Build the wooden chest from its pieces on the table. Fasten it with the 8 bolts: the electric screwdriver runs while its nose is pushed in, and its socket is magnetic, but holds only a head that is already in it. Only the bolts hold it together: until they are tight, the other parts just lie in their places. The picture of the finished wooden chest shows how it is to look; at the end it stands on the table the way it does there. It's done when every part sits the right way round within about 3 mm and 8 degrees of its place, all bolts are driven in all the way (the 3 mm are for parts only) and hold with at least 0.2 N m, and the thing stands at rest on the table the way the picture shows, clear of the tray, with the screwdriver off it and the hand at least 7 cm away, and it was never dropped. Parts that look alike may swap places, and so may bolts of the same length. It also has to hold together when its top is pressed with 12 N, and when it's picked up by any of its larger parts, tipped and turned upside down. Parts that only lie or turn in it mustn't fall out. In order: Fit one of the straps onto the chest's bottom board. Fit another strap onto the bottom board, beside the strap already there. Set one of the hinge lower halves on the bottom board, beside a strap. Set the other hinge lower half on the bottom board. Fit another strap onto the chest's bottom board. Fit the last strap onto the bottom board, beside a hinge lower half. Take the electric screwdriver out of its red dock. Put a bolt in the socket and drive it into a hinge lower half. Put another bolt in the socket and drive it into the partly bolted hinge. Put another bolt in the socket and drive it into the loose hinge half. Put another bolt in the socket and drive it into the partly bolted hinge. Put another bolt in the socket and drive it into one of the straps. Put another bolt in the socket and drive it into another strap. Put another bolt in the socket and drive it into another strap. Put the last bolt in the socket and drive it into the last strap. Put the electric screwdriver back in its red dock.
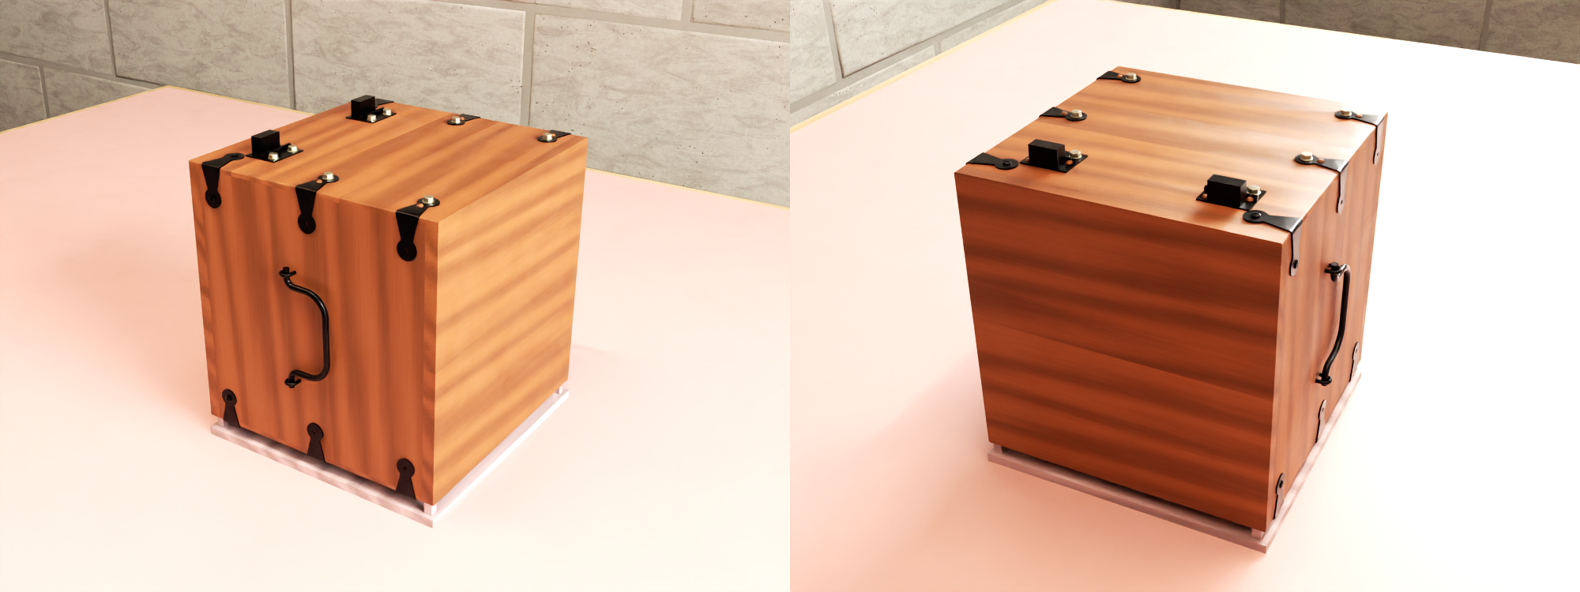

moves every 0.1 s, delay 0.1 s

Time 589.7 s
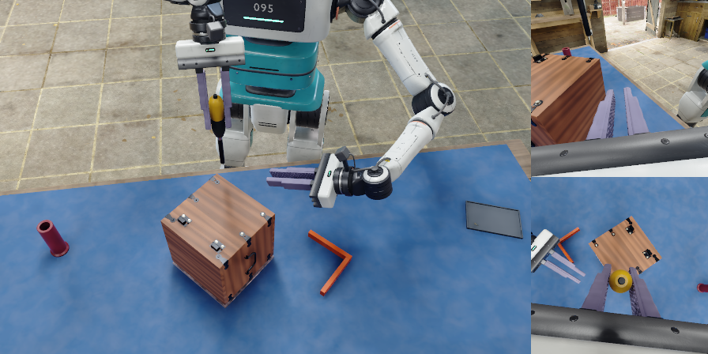C552 R473673419502591459400499494030e405624484 L504728430411535530529490595016e606702470

R464516470497530501500 L551512499506495485500
R471525476497525501500e507505493 L552512499506494484500
R483523485497515500500 L553513498506494484500
R495514495 L552513498506493485500
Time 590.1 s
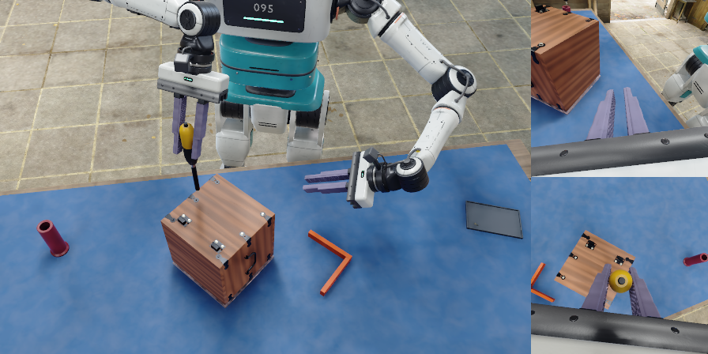C552 R458682407483590459407499536030e409625481 L527734429419552527517476596016e617693475

R500507500 L552512498506492484500
R501504501 L553512499506492484500
L553512499505492484500
L553512498505491485500
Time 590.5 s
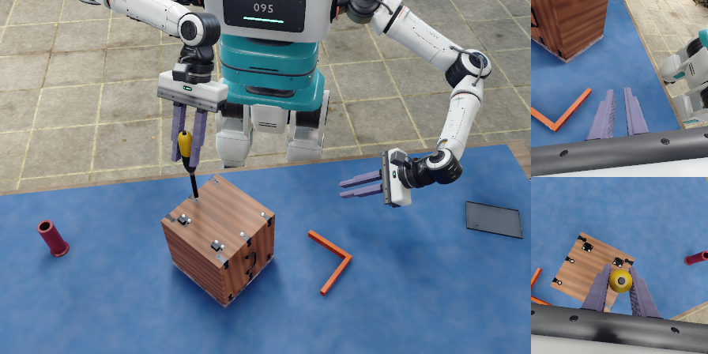C552 R458685407483589458407499537030e408627480 L551740429430568523498465594016e625685481

L553511499504490485500
L553511500503490484500
L554511500503490484500
L555510499503489485500
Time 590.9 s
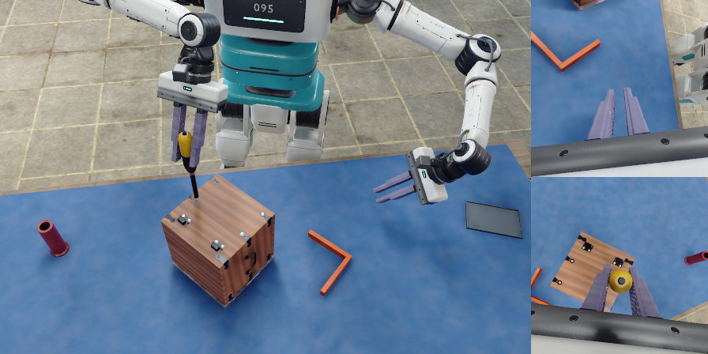C552 R458685407483589458407499537030e408627480 L574745428445581518475463589016e630678487

L555511498502488485500
L554512498502488485500
L554512499501488485500
L555513500500487485500
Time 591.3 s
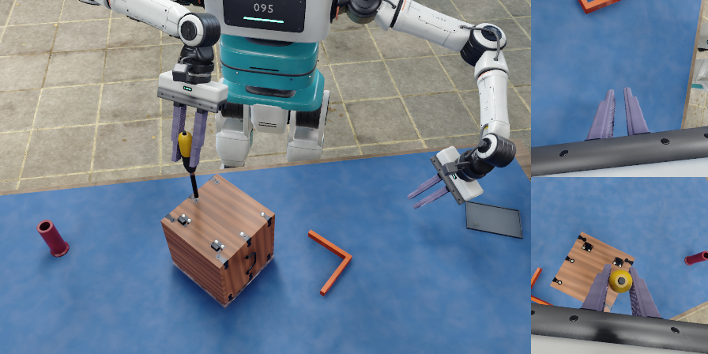C552 R458685407483589458407499537030e408627480 L599751427462591512451468581016e633673491

L554514500499487485500
L553515499499487486500
L553515499498486486500
L552516500498486486500
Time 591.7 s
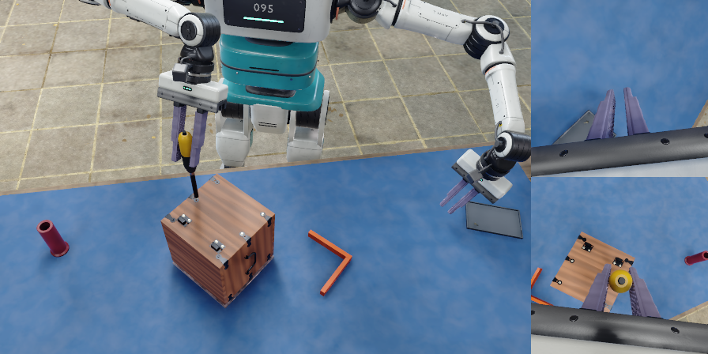C552 R458685407483589458407499537030e408627480 L623758427480598506430482569016e635670495

L550519500497487487500
L547522498496488488500
L533521498497492492500
L515517499499496496500
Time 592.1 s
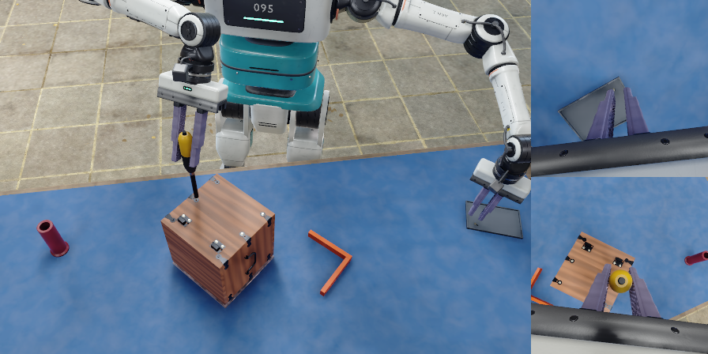C552 R458685407483589458407499537030e408627480 L645767426498600500416499554016e635671496

L505511500
L501506500
hold
hold
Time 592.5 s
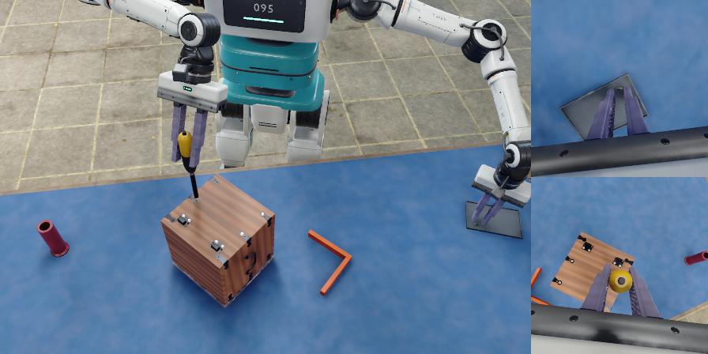C552 R458685407483589458407499537030e408627480 L647771426500600499415501552016e634673495

hold
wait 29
R499500500
R499501500
R499502501
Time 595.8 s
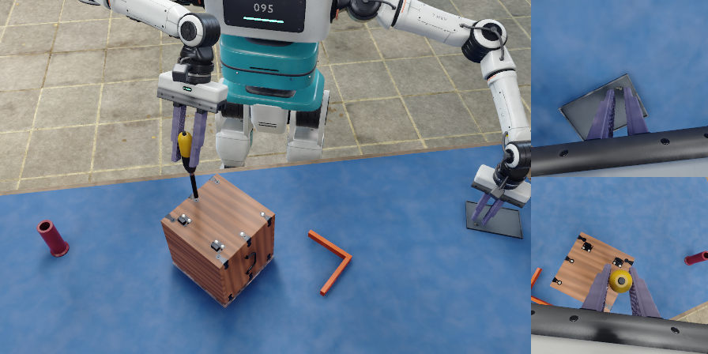C552 R458685407483589458407499537030e408627480 L647771426500600499415501552016e634673495

R499502501
hold
R500501501
hold
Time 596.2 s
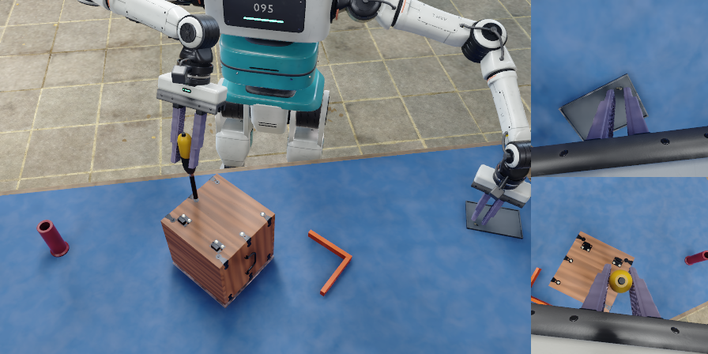C552 R457686407483589458407499537030e408627480 L647771426500600499415501552016e634673495

R501500500
R501500500501500500500
R500500500
R500501501
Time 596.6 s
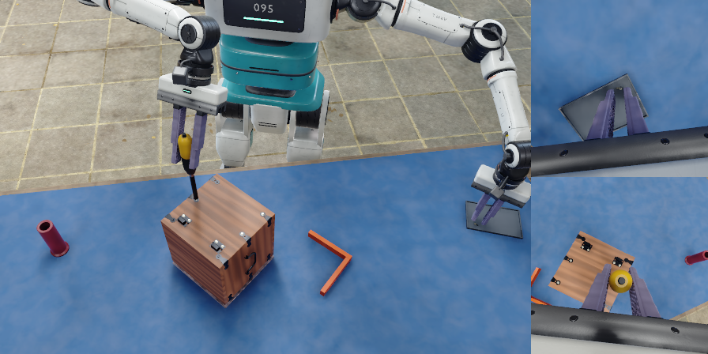C552 R457687407483589459407499537030e408628480 L647771426500600499415501552016e634673495

R500501501
R500501501
hold
hold
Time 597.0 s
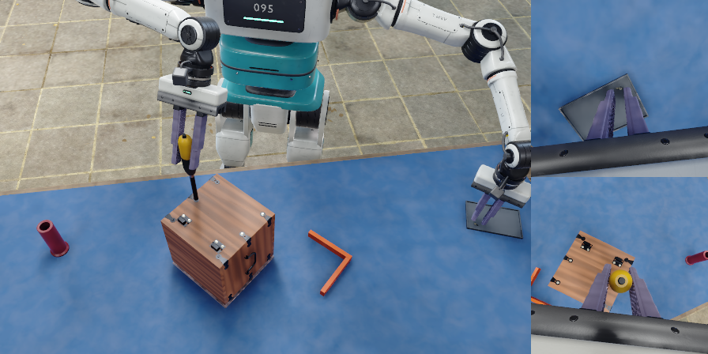C552 R457687407483589458407499537030e408628480 L647771426500600499415501552016e634673495

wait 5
R500500500
R500501500
R500503501
R500503501
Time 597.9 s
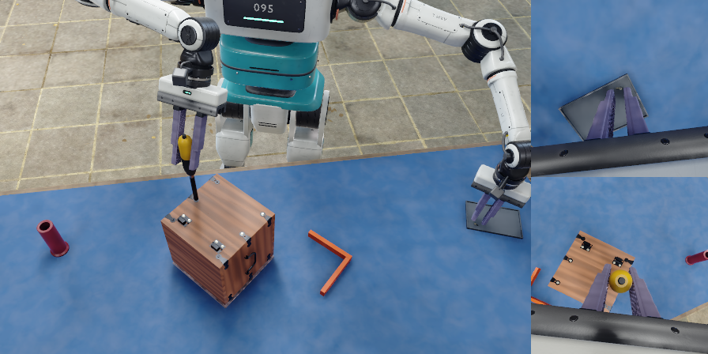C552 R457687407483589459407499537030e408628480 L647771426500600499415501552016e634673495

R500504500
R500505500
R500505500
R500505501
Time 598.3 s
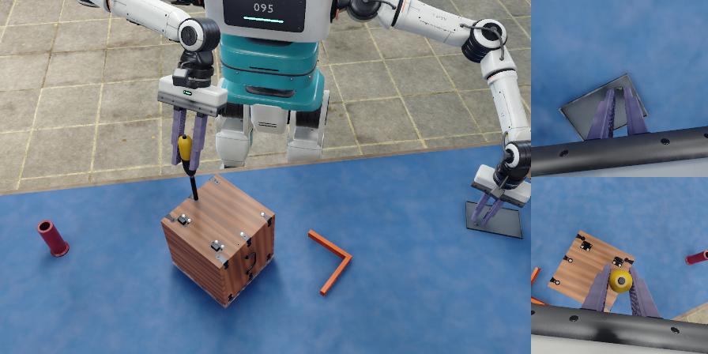C552 R457688407483589458407499537030e408628480 L647771426500600499415501552016e634673495

hold
R500505500
R500505500
hold
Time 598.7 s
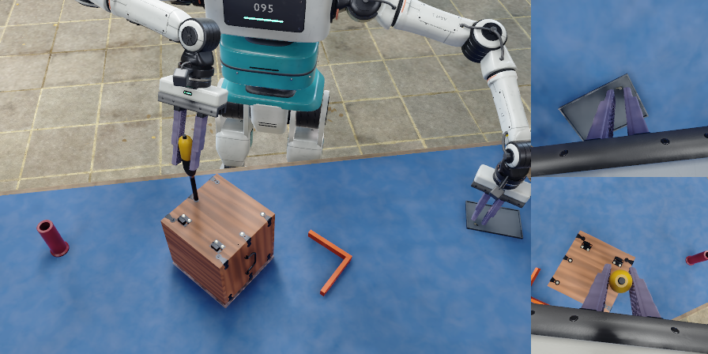C552 R457688407483589458407499537030e408628480 L647771426500600499415501552016e634673495

hold
hold
hold
hold
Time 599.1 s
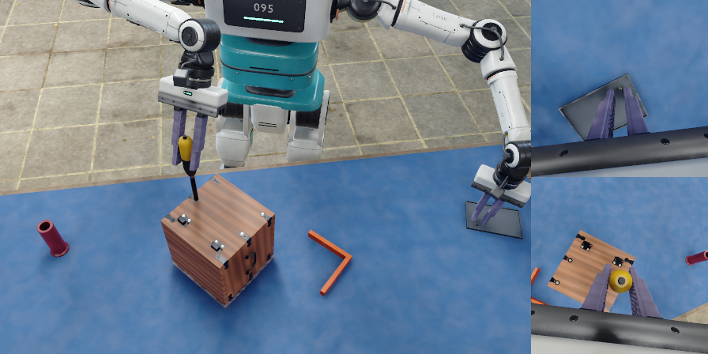C552 R458688407483589458407499537030e408628480 L647771426500600499415501552016e634673495

hold
R500505500
R500506501
hold
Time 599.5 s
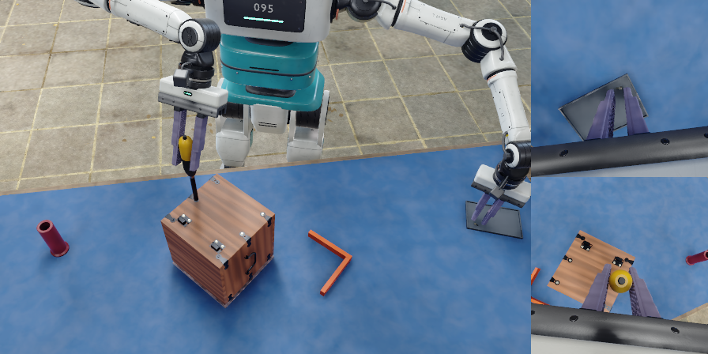C552 R458688407483589458407499537030e408628480 L647771426500600499415501552016e634673495

R500506500
R500506500
hold
hold
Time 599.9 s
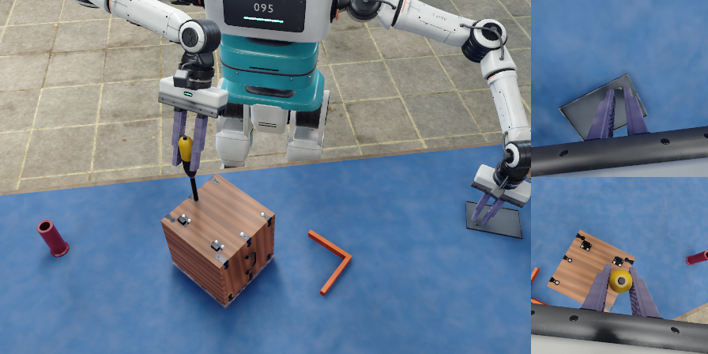C552 R458688407483589458407499537030e408628480 L647771426500600499415501552016e634673495

R500506500
hold
R500506500
hold
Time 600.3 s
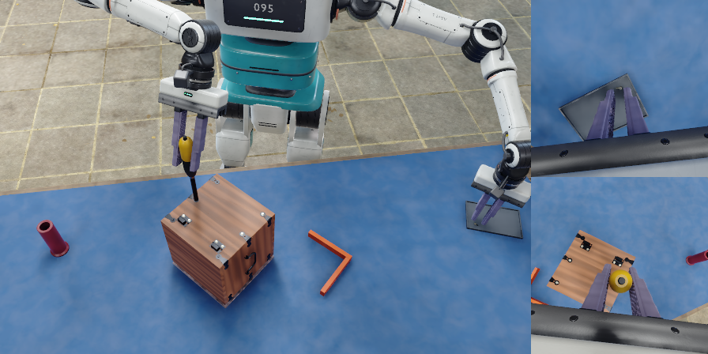C552 R458689407483589458407499537030e408629479 L647771426500600499415501552016e634673495

hold
hold
hold
hold
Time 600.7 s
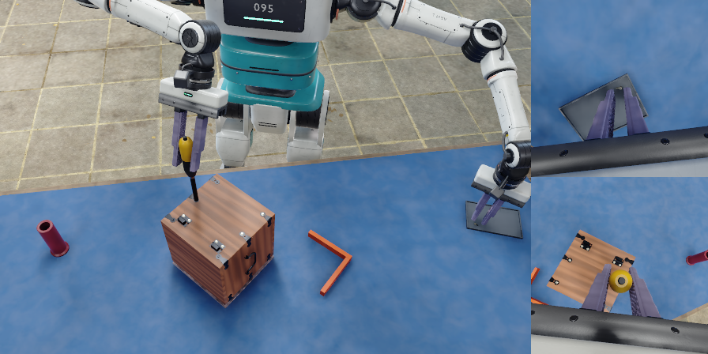C552 R458689407483589458407499536030e408629479 L647771426500600499415501552016e634673495

hold
R499506500
hold
hold
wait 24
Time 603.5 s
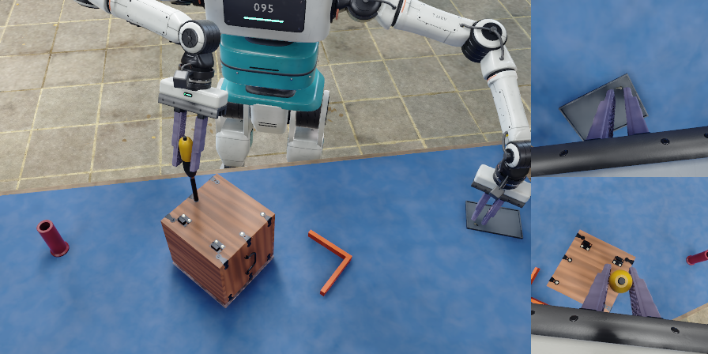C552 R457689407483589458407499537030e408629480 L647771426500600499415501552016e634673495

hold
hold
hold
hold
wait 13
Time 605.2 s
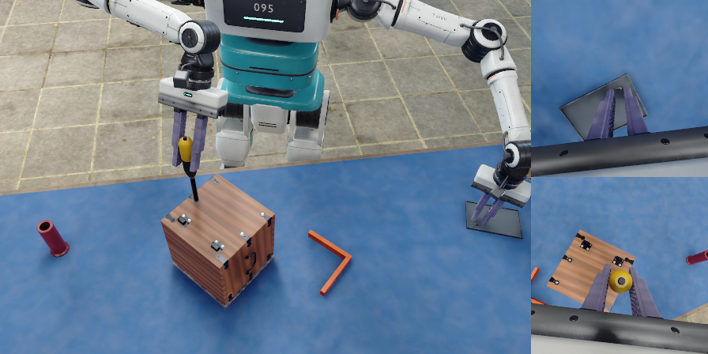C552 R457689407483589458407499537030e408629480 L647771426500600499415501552016e634673495

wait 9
R500505500
R500502500 L500502500500503500500
R499498500 L500504500500505500500
R499491500 L500507500500504500500
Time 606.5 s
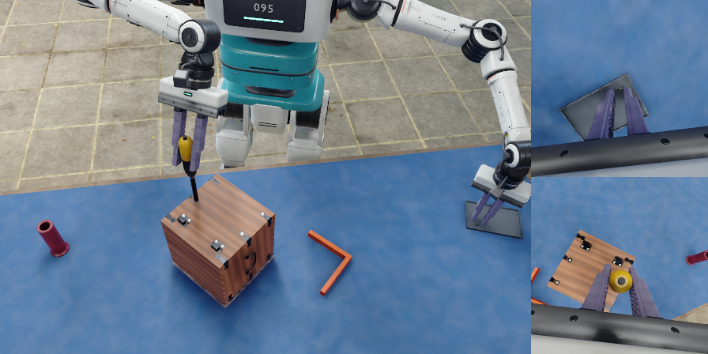C552 R458688407483589458407499537030e408629480 L647771426500600499416501555016e634673495

R501483502501501500500 L501509500500503499500
R511474510501504500500 L501507500
R523476520500508500500 L500505500
R529484527500511501500 L500504500
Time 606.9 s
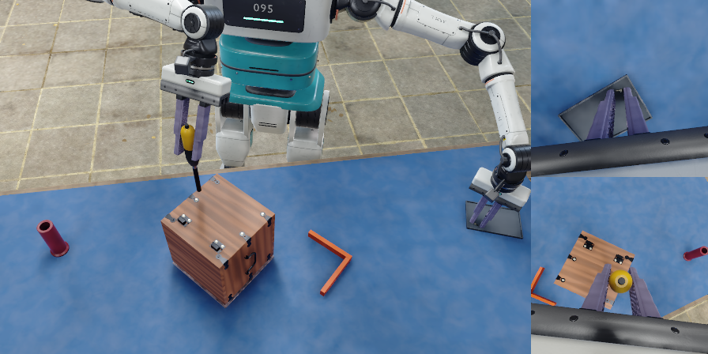C552 R461681410482590460409499541030e410626480 L647774426501600499419501558016e634675494

R532492531500513500500e528483499 L500503501
R532497532500513500500
R531501531500512500500
R527503526500511500500
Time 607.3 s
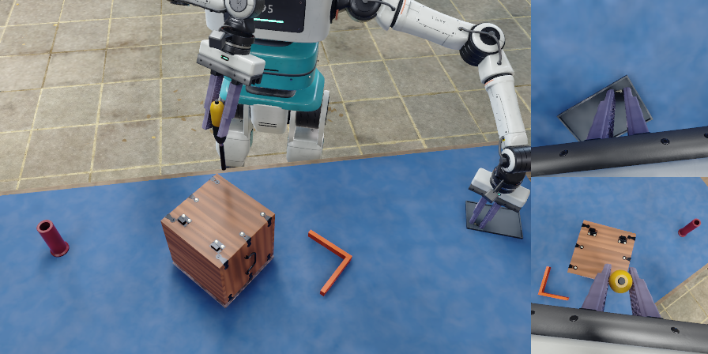C552 R475678423474590464418499557030e422618479 L647775426501600499418502558016e634675494

R521503519500509500500
R514502512500505500500
R508501507500503500500
R504500503
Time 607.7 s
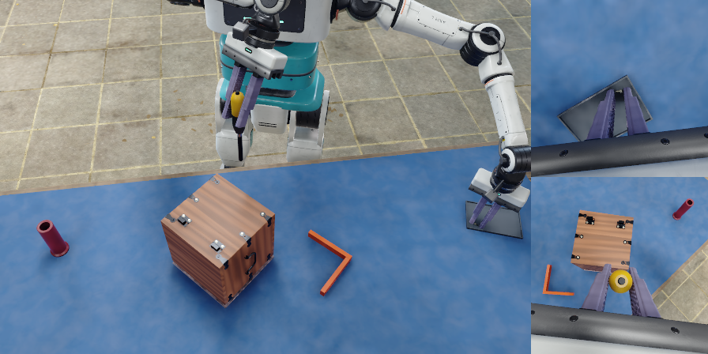C552 R483679431469589467425499567030e432616478 L647775426501600499418502558016e634675494

hold
hold
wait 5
L500502500500500501496
hold
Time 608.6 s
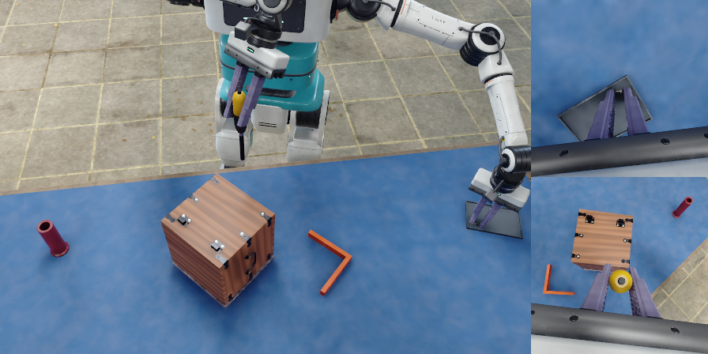C552 R483679431469589468426499567030e433616478 L647775426501600499418502558016e634675494

hold
hold
L499502501500500500497
hold
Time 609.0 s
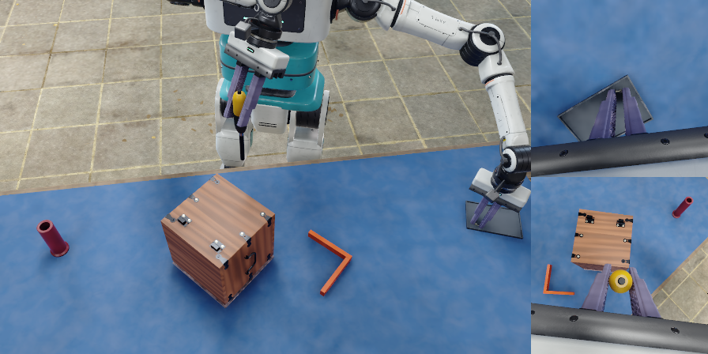C552 R483679431469589468426499567030e433616478 L647775426501600499418501558012e634675494

hold
L499502501501500500497
hold
hold
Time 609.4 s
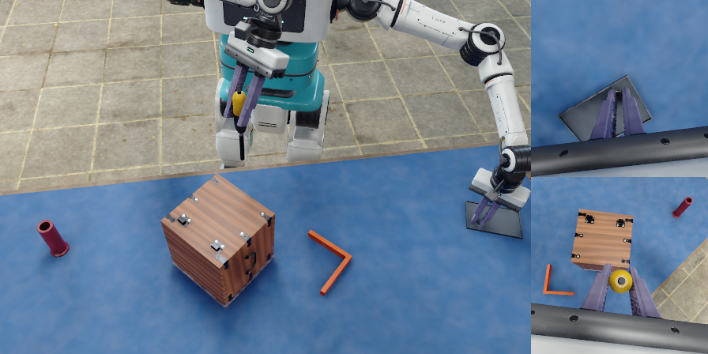C552 R483679431469589468426499567030e433616478 L647775426501600499418502558010e634675494

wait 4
L500501501500500501495
L500499500
L502496502
L506493507
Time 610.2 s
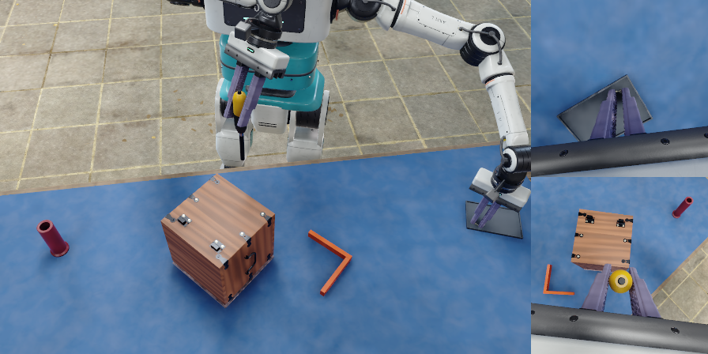C552 R483679431469589468426499567030e433616478 L647775426500600499418501558010e634675494

L510494513
L512500515
L511504513
L506505507
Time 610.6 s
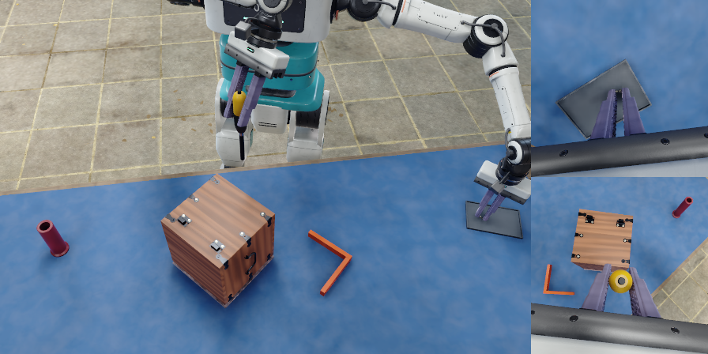C552 R483679431469589468426499567030e433616478 L652774432500600499418501558010e635671497

L502504502
L500503500
hold
hold
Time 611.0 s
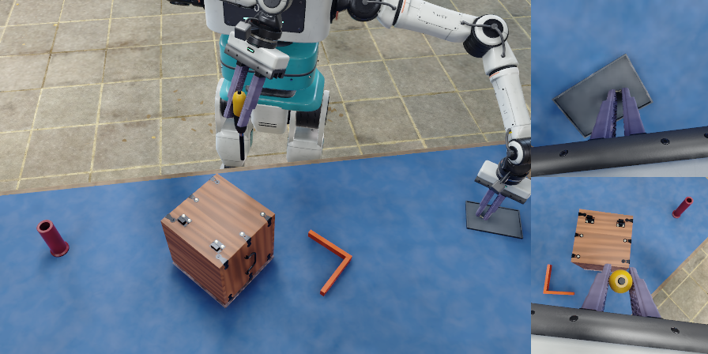C552 R483679431469589468426499567030e433616478 L652775433500600499418501558010e636671498

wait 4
L500501500500500500514
L500501500500500500505
hold
hold
L501501500
hold
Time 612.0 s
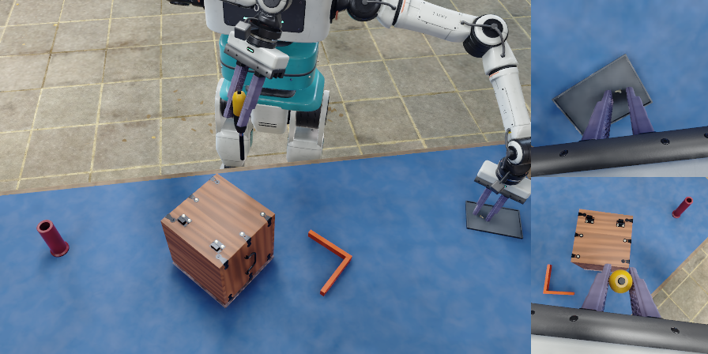C552 R483679431469589468426499567030e433616478 L652775433500600499418501558023e636671498

hold
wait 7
L500499500
L499495500
L500492499500508500500
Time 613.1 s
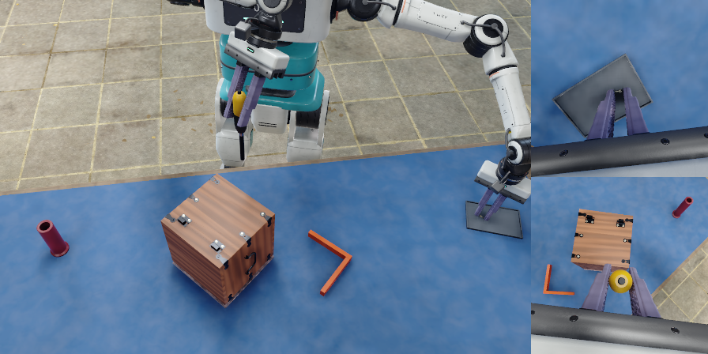C552 R483679431469589468426499567030e433616478 L652775433500600499418501558015e636671498

L501492498500522500500
L501495497500534500494
L502497497500541500500
L501498496500543500500
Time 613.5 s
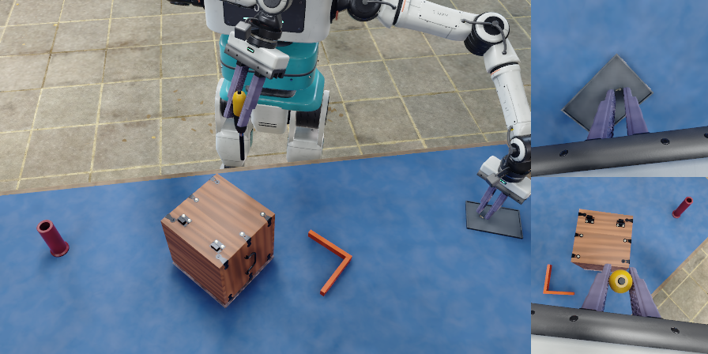C552 R483679431469589468426499567030e433616478 L652772432500600499440501580015e636670498

L501498496500544500500
L501499497500544500500
L501499497500544500500
L501499497500540500500
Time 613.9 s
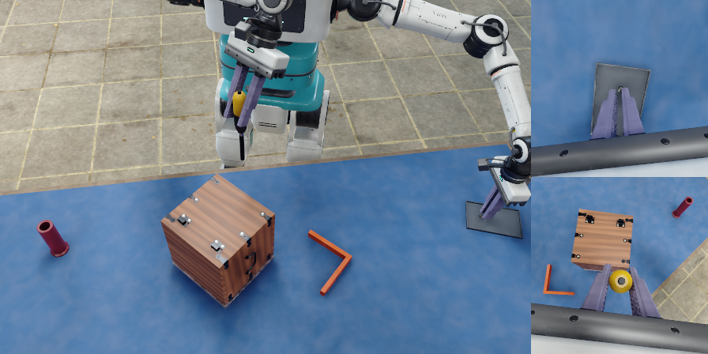C552 R483679431469589468426499567030e433616478 L652771432499600499503502600009e635671497

L501499498500533500500e499498497
L501500498500524500500
L501500498500515500500
L500501500500508500500
